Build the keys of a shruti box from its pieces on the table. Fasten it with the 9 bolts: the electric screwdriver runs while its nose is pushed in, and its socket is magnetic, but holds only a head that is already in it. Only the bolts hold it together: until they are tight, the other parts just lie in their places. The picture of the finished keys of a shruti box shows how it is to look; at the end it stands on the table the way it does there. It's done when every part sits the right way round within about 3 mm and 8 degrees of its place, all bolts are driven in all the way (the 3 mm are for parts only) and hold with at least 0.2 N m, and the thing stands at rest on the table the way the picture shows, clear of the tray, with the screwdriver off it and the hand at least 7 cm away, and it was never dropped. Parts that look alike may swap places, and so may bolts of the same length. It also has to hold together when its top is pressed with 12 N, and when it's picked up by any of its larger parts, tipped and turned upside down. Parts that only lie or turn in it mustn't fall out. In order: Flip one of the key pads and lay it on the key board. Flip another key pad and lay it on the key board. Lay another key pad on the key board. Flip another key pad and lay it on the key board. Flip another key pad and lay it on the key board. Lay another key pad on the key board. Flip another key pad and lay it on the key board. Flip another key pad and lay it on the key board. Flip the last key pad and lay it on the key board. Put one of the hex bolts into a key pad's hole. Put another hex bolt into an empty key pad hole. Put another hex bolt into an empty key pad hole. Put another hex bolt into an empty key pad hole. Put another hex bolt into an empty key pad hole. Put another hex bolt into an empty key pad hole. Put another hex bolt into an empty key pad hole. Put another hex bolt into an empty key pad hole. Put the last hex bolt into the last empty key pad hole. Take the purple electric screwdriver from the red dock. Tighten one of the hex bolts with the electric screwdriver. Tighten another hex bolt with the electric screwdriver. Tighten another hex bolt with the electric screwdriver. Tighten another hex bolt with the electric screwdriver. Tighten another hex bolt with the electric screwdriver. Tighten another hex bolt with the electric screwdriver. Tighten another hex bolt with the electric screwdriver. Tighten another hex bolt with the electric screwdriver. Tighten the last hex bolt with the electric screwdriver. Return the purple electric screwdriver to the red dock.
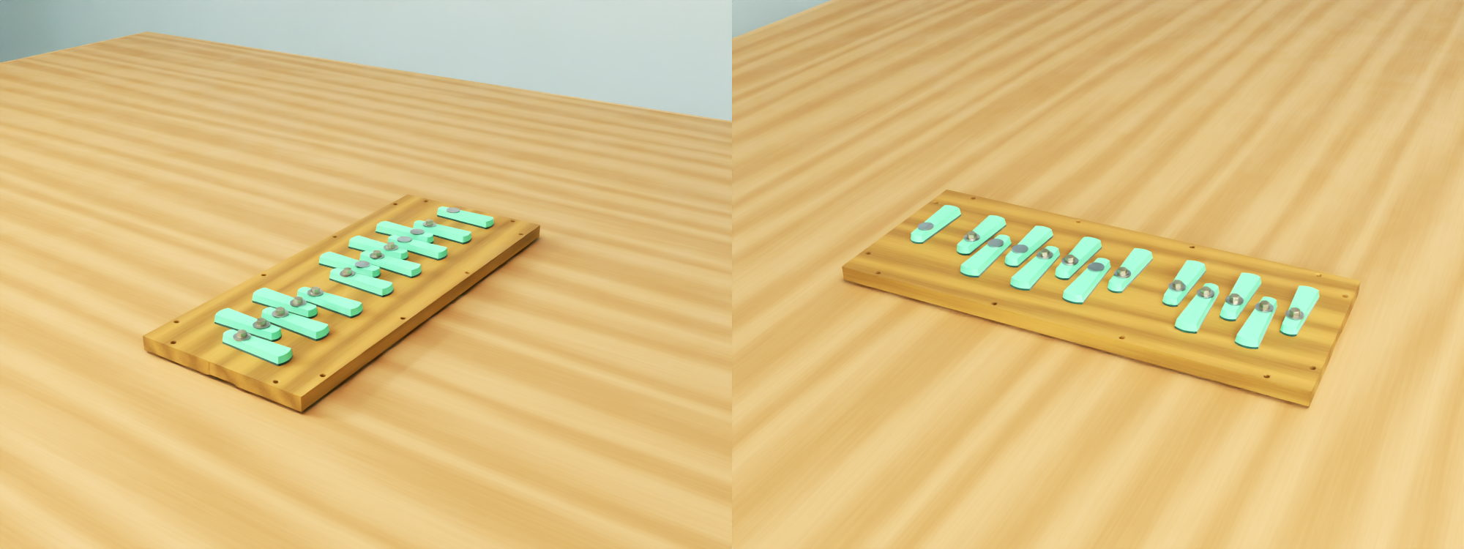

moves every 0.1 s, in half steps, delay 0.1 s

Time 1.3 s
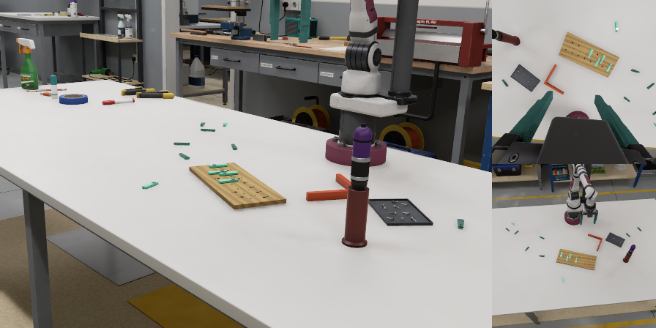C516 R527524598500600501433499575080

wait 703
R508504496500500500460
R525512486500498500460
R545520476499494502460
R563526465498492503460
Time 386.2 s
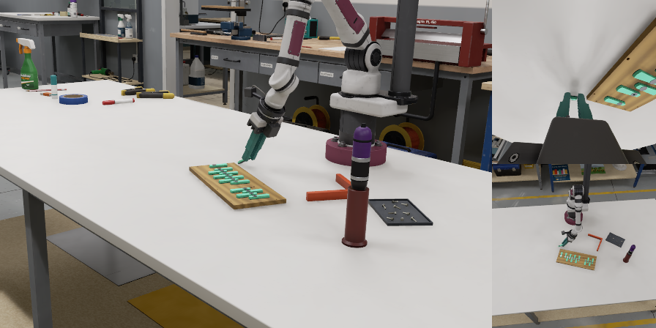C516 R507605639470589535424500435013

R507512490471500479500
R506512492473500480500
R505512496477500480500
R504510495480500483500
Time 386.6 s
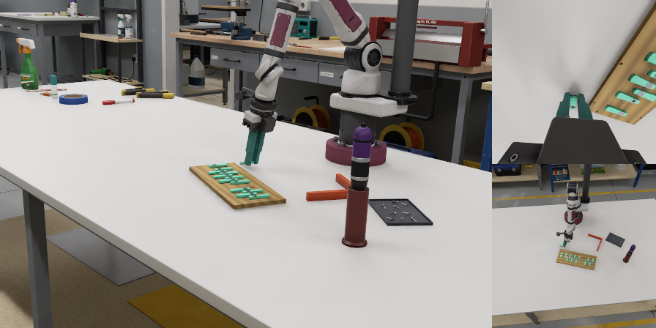C516 R509608637486598515424500436013

R504510495482500487500
R502508497486500489500
R502506497489500492504
R501504498494500495500
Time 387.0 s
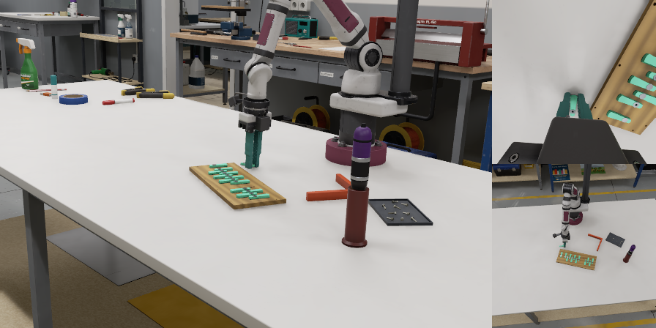C516 R509610637497600503423500436013

hold
hold
R500500500500500500497
hold
hold
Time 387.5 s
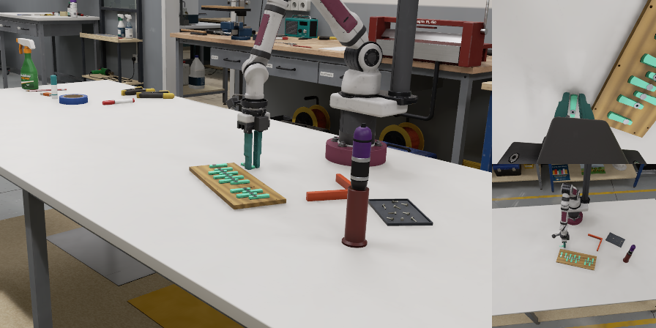C516 R509610636499600500423499436017

hold
R501500498500500500497
hold
R500500500
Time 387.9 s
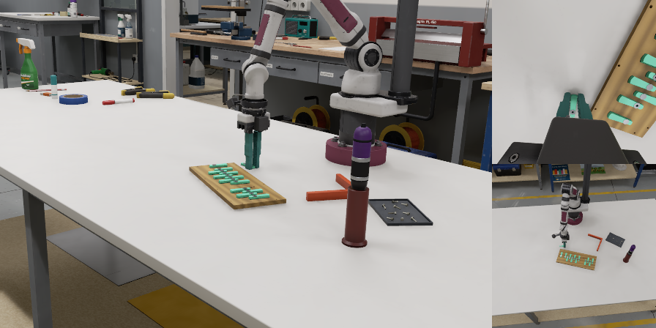C516 R510610636499600500423499436013

hold
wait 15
R500496500500500500496
R500488500
R500474497500498500500
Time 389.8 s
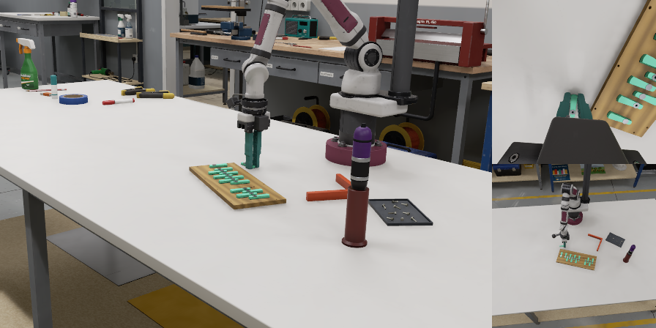C516 R510610636499600500423499436013

R501458496500496500500
R500452480501484498500
R500450453501464498500
R499458427500448500500
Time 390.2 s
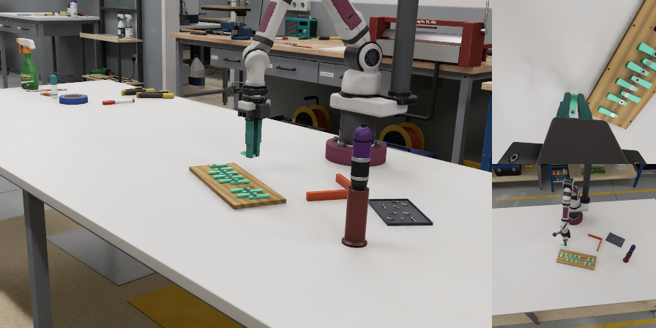C516 R509600633499600500430500429013

R497474410498436499500
R496490405500430497500
R496498405498428499500
R496502405497426500500
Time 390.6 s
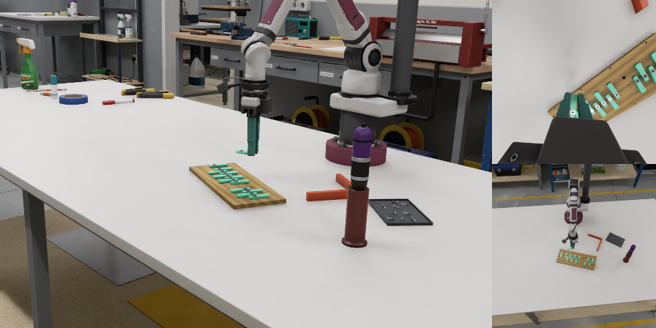C516 R509595616500600502465502406013

R494506404497428500500
R498516406498432499500
R502532417498440499500
R504540438497456500500
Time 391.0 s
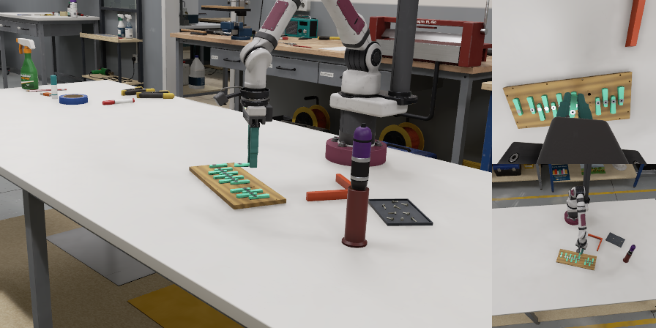C516 R509598594499600502523503403013

R502542467497478500500
R500532487497492500500
hold
R500504500
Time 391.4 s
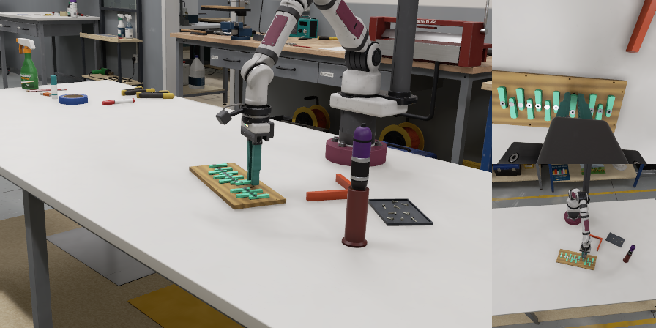C516 R509605587499600501538501407013

hold
hold
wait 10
R501504498
R502508497
